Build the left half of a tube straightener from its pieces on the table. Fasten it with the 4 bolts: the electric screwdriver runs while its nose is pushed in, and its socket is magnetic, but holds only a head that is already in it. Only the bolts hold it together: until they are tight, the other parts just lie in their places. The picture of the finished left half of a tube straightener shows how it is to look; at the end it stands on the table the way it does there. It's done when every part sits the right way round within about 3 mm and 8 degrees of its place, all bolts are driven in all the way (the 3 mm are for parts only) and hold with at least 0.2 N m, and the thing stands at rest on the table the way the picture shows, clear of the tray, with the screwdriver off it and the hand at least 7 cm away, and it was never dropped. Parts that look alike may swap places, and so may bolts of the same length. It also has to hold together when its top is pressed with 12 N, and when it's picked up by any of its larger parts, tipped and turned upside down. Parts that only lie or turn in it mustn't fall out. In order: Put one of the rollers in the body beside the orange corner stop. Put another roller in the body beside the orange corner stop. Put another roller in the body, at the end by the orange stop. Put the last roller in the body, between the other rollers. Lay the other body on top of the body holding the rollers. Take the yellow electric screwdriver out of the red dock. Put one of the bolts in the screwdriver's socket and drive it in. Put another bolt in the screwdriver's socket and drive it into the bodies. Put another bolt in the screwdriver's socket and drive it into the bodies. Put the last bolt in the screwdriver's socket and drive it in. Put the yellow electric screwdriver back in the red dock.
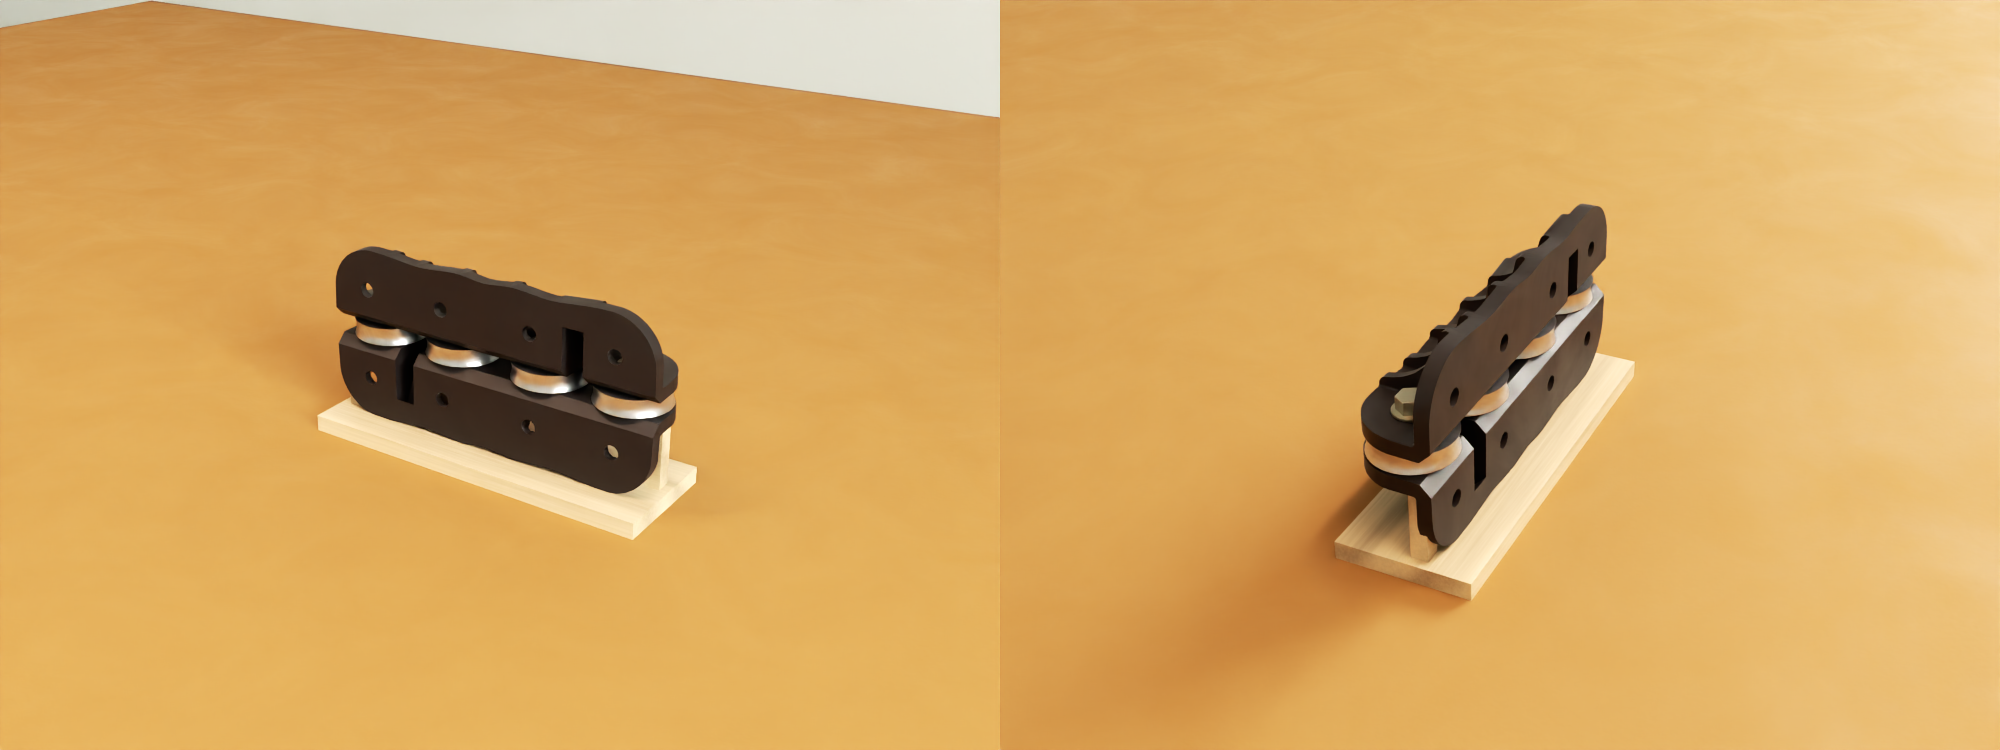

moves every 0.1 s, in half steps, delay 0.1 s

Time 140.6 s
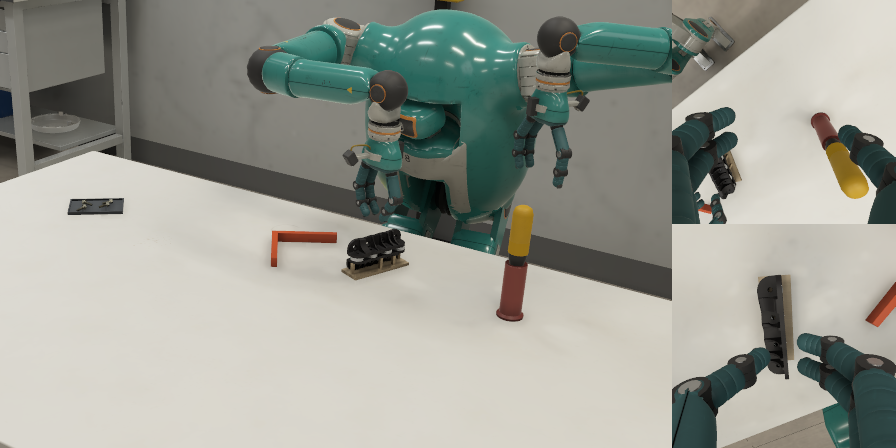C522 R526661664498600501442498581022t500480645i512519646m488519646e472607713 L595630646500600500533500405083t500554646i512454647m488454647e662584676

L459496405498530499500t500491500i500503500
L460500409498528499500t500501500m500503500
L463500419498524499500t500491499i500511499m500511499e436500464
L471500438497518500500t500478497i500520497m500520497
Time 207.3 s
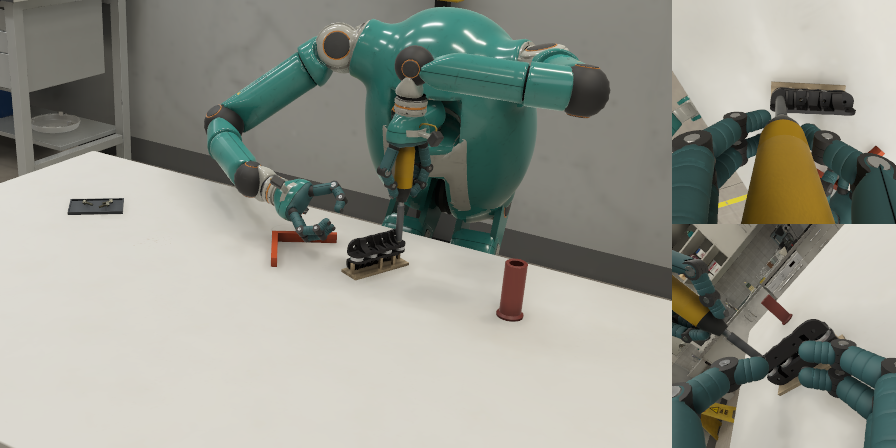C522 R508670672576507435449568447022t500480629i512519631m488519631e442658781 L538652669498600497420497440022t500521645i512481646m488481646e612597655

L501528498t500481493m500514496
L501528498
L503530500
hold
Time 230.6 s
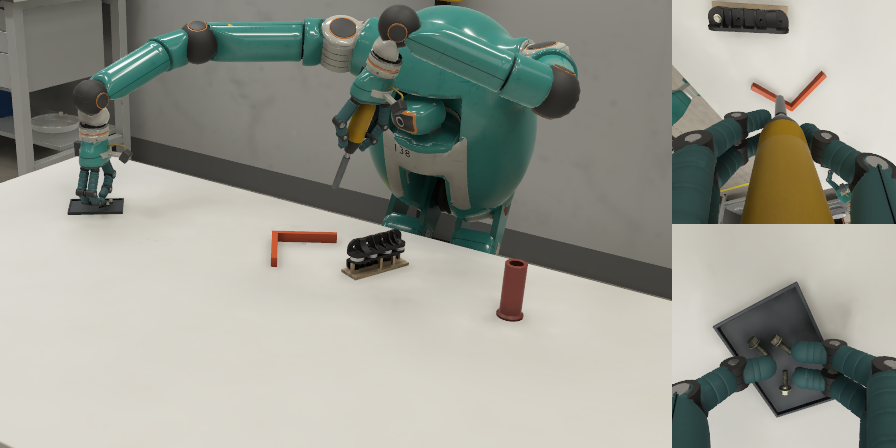C522 R381687723501600507475507403011t500486630i512513631m488514631e427610775 L513628665472594520421489440022t500520645i512481646m488481646e600599656

R500512500
R500510500
R502510501
R500508500
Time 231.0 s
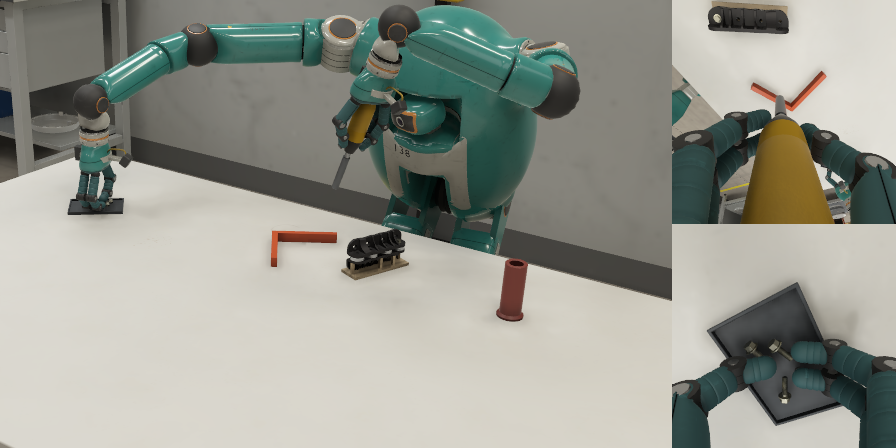C522 R381689723501600507475507403010t500486629i512513631m488514631e427611774 L513627665472594520421489440022t500520645i512481646m488481646e600599656

R500498500t500499500
hold
hold
hold
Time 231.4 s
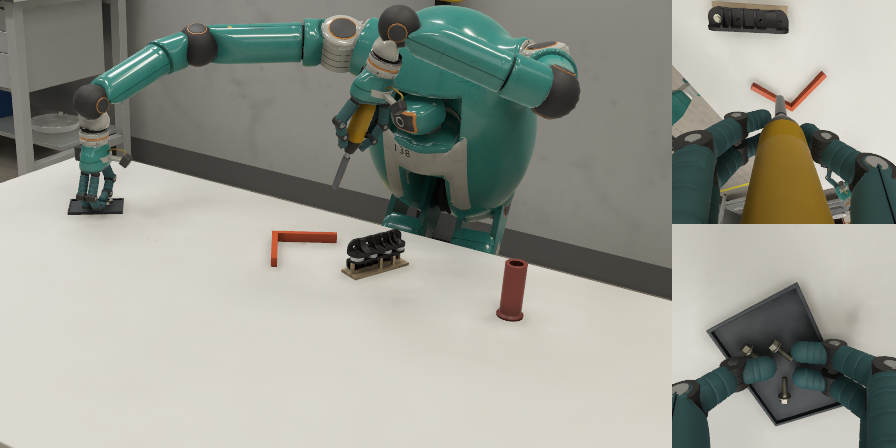C522 R381689723501600507475507403011t500485629i512513631m488514631e427611774 L513628665472594520421489440022t500520645i512481646m488481646e599599656

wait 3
Rt500502500i500498500m500498500
R500502500501502498500t500505500i500495500m500495500
R500504500m500495500
Rt500504500i500495500m500495500
R499500502t500504500i500495500m500495500
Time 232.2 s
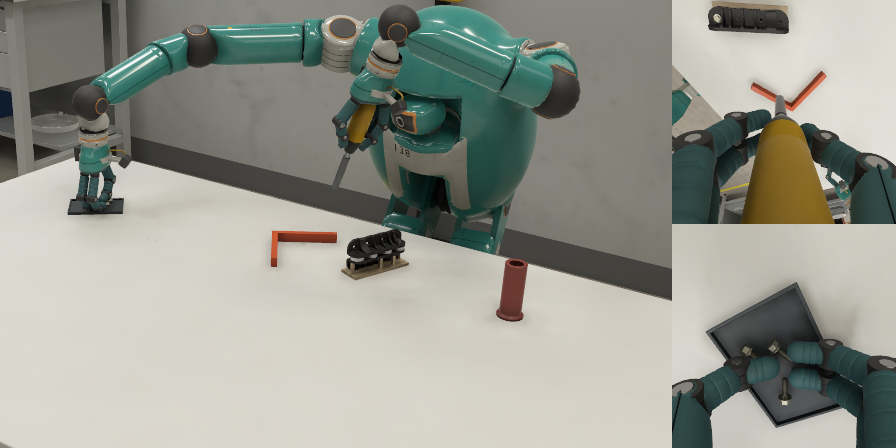C522 R381690723502600507474507404002t500490629i512509631m488509631e428611774 L513628665472594520421489440022t500520645i512481646m488481646e600599656

R499500502i500495500m500495500
R499502502t500504500
R500504500t500500499i500499499m500499499
Rt500502498i500498498m500499498
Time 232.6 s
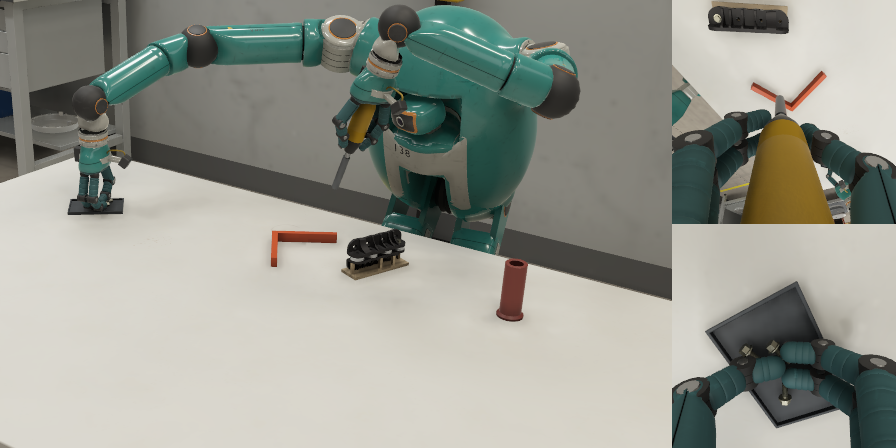C522 R381690723502600507474507404000t500493630i512506631m488505631e428611774 L513627665472594520421489440022t500520645i512481646m488481646e600599656

hold
Rt500503498i500497499m500498499
hold
hold
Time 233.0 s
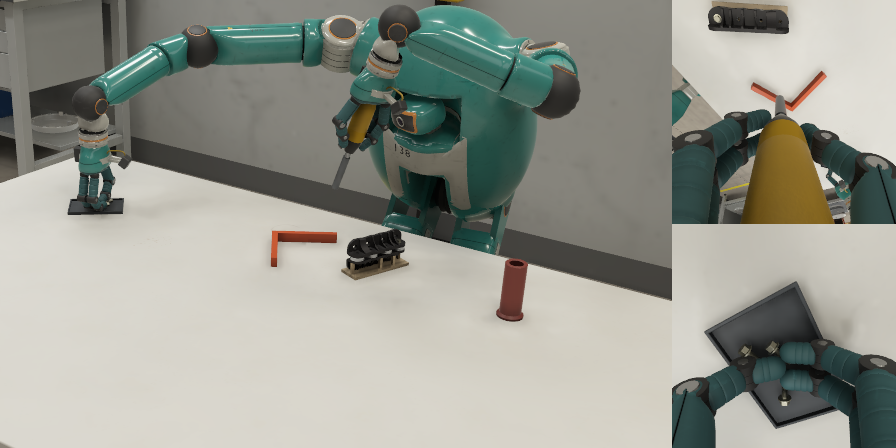C522 R381690723502600507474507404000t500493629i512505630m488504629e428611774 L513628665472594520421489440022t500520645i512481646m488481646e600599656

hold
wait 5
R500498500
R500490500
R504476498501500498500
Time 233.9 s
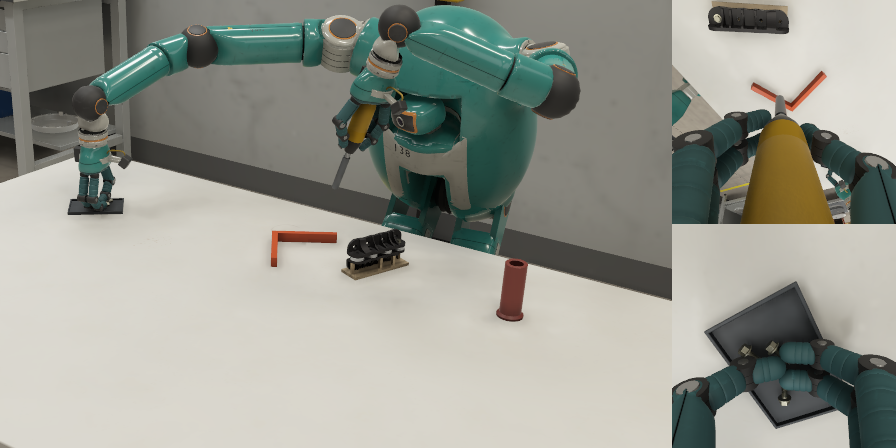C522 R381689723502600507474507404000t500493629i512505631m488503629e428611774 L513628665472594520421489440022t500520645i512481646m488481646e600599656

R511460493500502497500
R524458486499506492500
R546466478498510483500
R565476473496514476500
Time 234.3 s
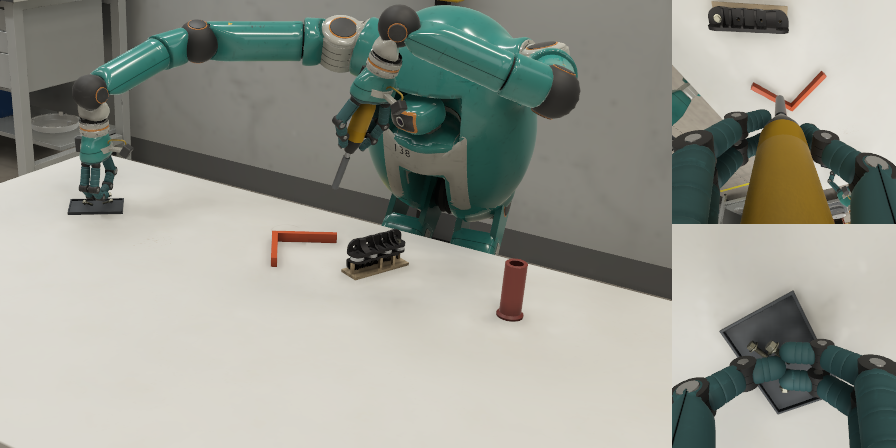C522 R385682721507600506472508404000t500493629i512505631m488503629e427608774 L513627665472594520421489440022t500520645i512481646m488481646e600599656

R575482471497518472500
R582486469497522469500
R593488462495522465500e501500498
R596490457495522465500
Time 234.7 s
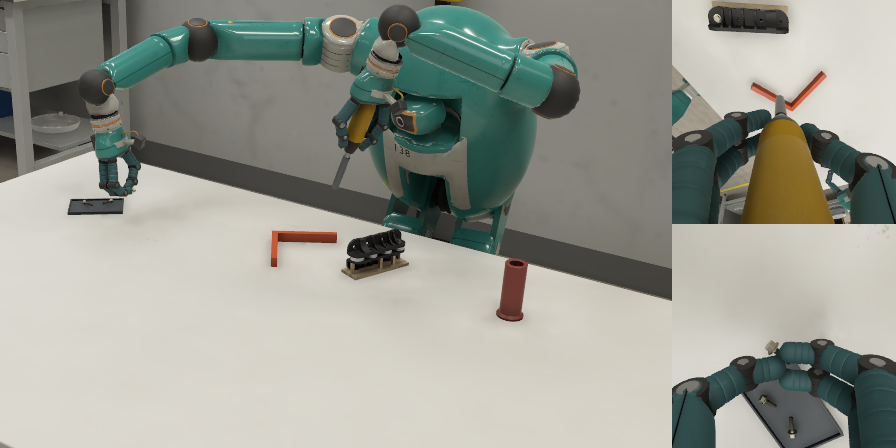C522 R403678714528596501461513409000t500493629i512505631m488503629e427608775 L513628665472594520421489440022t500520645i512481646m488481646e600598656

R595492456495524465500
R594498460496524463500
R594490457495522462500
R598490458493522464500e498510509
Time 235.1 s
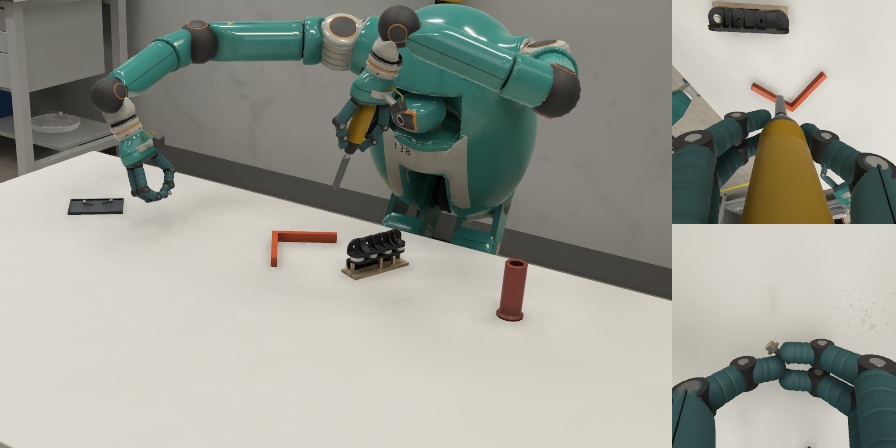C522 R424676705551585491450522416000t500493629i512505631m488503629e428611775 L513628665472594520421489440022t500520645i512481646m488481646e600598656

R600494460495524465500
R601496461495524465500
R598496461495524465500
R597498463495524465500e500520510
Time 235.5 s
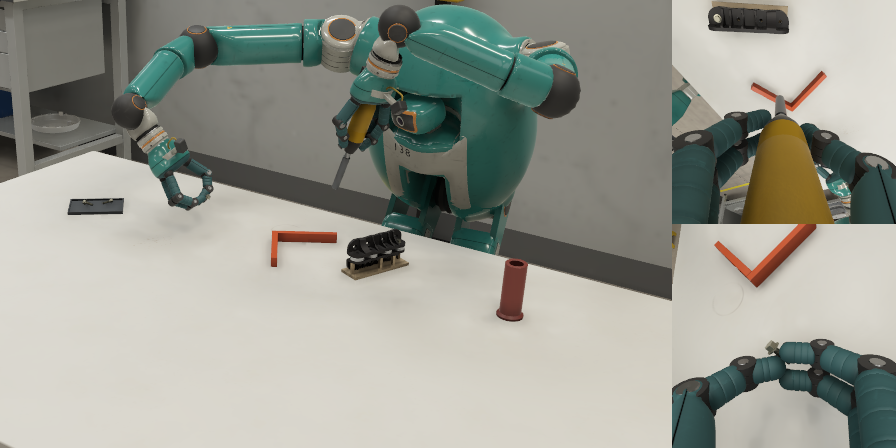C522 R446674696569569478443533424000t500493629i512505631m488503629e427614778 L513627665472594520421489440022t500520645i512481646m488481646e600598656

R598498461493522464500
R600498462493522464500e503548513
R599496464495524465500e508568519
R597498465495524465500e512580520
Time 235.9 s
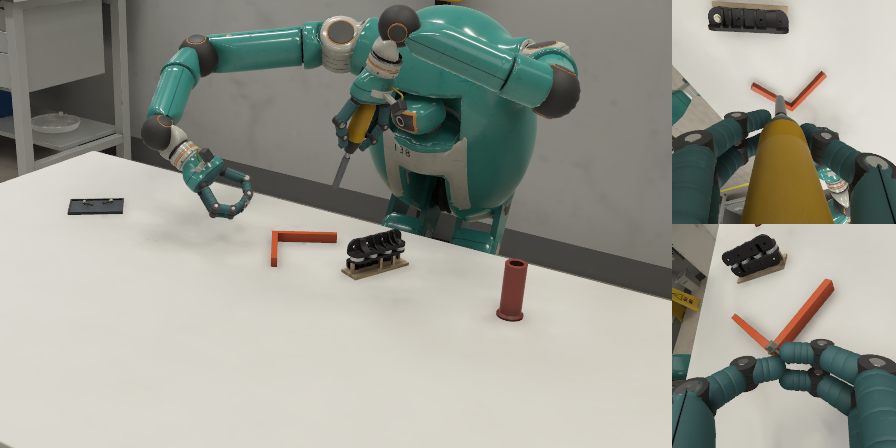C522 R467673687579549464441545433000t500493629i512505631m488503629e428624780 L513628665472594520421489440022t500520645i512481646m488481646e600599656

R593494465494522467500e519586515
R594498466495522468500e528596513
R596494467495522468500e538602513
R595496471495522468500
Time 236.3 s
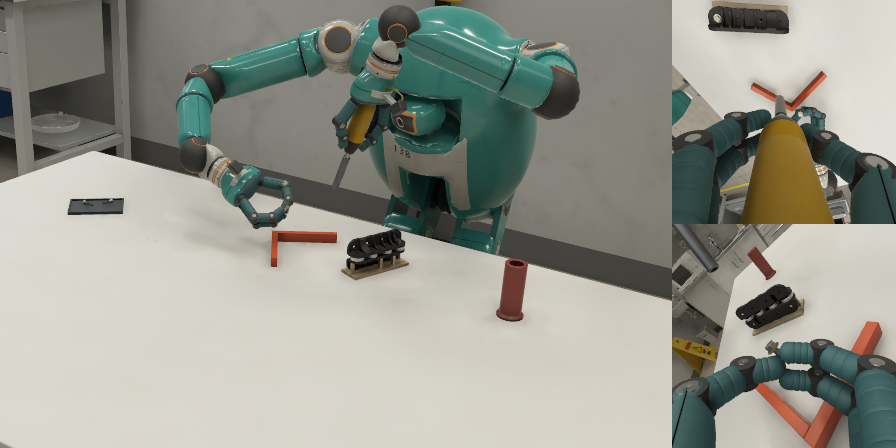C522 R488672679581527449444558441000t500493629i512505630m488503629e434643782 L513627665472594520421489440022t500520645i512481646m488481646e600598656

R588496471495522468500
R572494471495518475500
R550496479498512483500
R529498490498506490500
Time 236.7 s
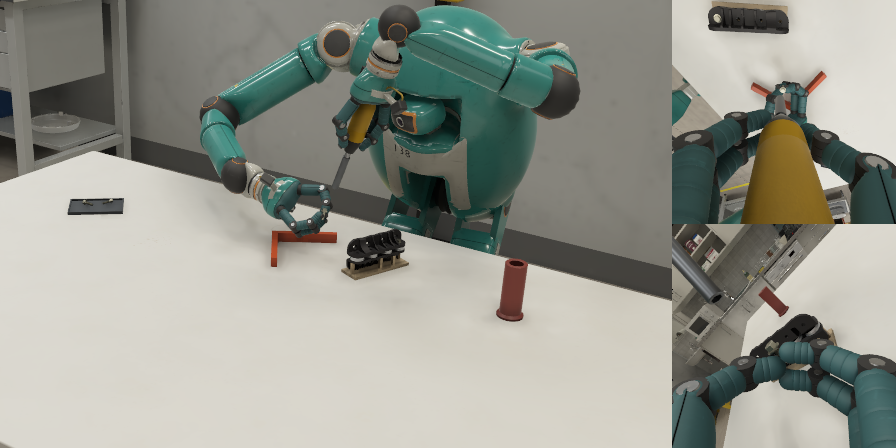C522 R505670673577509437449567446000t500493629i512505630m488503629e441656781 L513628665472594520421489440022t500520645i512481646m488481646e599599656

R513500497498502496500
hold
hold
hold
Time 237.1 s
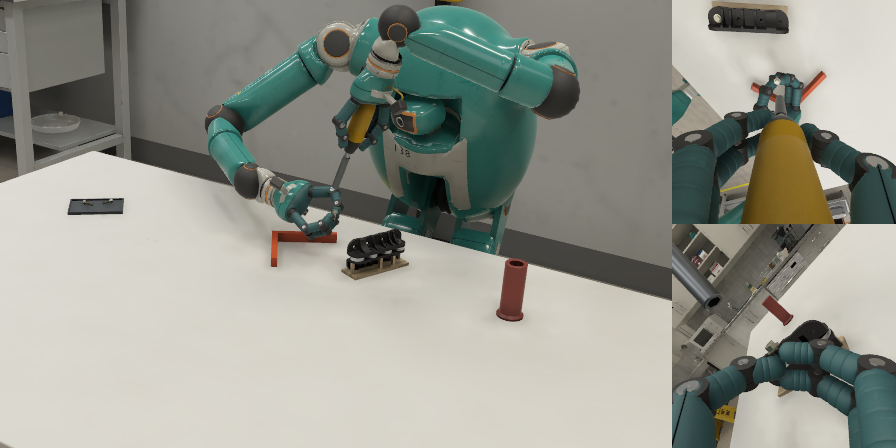C522 R508670672576506436450568447000t500493629i512505630m488503629e442658781 L513628665472594520421489440022t500520645i512481646m488481646e599599656

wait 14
Rt500502499i500497498
hold
hold
hold
hold
hold
hold
hold
hold
hold
L499500502498500499500
L494506508492500494500
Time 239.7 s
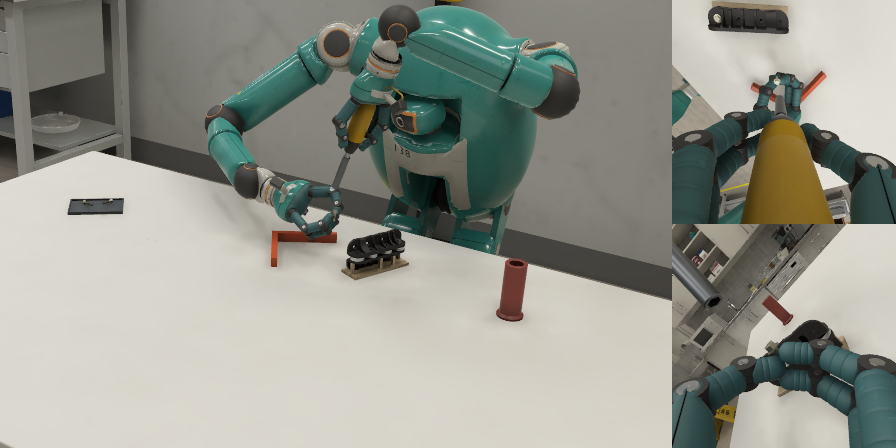C522 R508670672576506436450568447000t500493629i512505630m488503629e442658781 L513628665472594519421489440022t500520645i512481646m488481646e599599656

L489512517486502489500
L483520525478502482500
L480526528475502483500
L481522526479502485500
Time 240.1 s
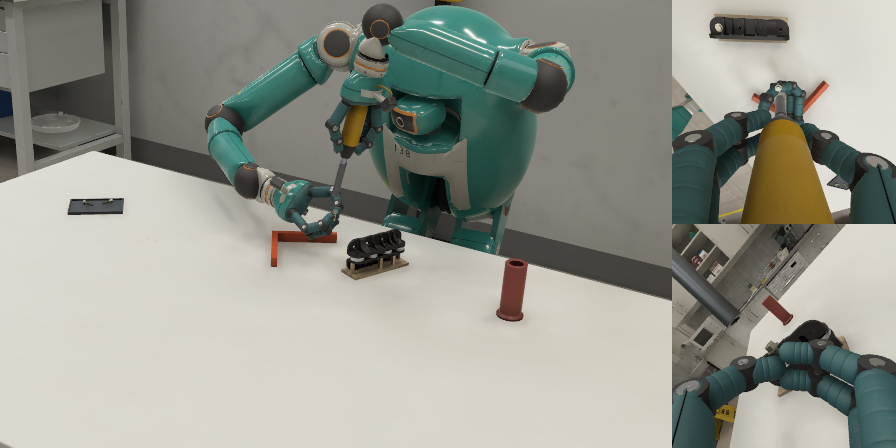C522 R508670672576506436450568447000t500493629i512505630m488503629e442658781 L509633670484599504419489443022t500520645i512481646m488481646e591596658

L489516517486502489500
L495510506
L499506502498500499500
L500504500
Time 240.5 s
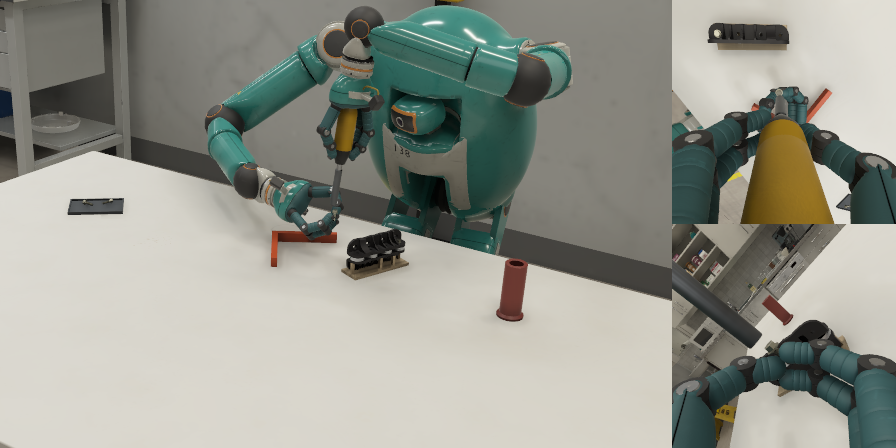C522 R508670672576506436450568447000t500493629i512505630m488503629e442658781 L508635671488599500418490444022t500520645i512481646m488481646e587595660

hold
hold
hold
L500498500
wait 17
L503498500
L505500497
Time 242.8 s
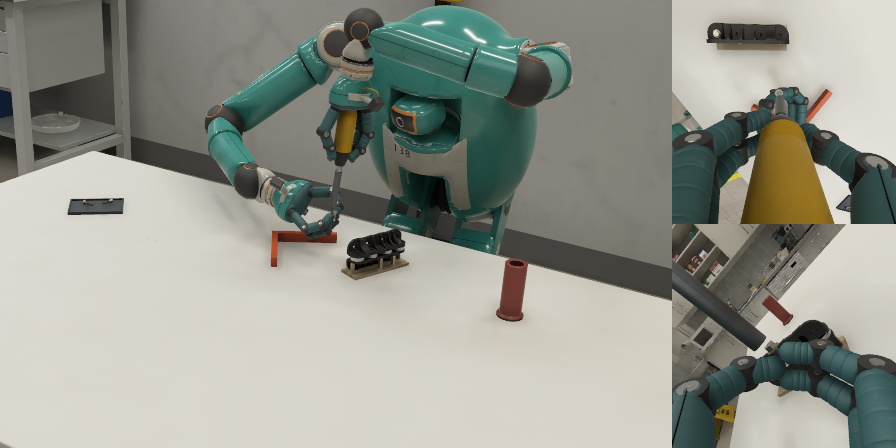C522 R508670672576506436450568447000t500493629i512505630m488503629e442658781 L508636671488599500418490444022t500520645i512481646m488481646e587595660

L507502495499500502500
R500498500 L505502494
L503502497
hold
